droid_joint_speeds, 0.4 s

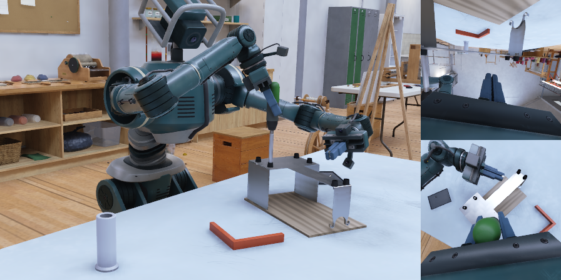R joints 96 31 -63 110 -94 96 -136, 445 -50 278, 39 28 -88, 58 -82 0, 32. L joints 71 26 -67 66 -41 53 -83, 594 -9 173, 8 -97 -21, 99 4 15, 2. Torso joints 270. Base. Camera 1180 -1194 465, -63 75 -20, 76 65 2

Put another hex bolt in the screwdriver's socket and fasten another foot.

[-0.01, 0.00, 0.00, 0.01, -0.01, 0.00, 0.00, 1.00, -0.21, -0.42, 0.18, -0.58, 0.24, 0.11, -0.21, 1.00, 0.000, 0.000, 0.000, 0.000]
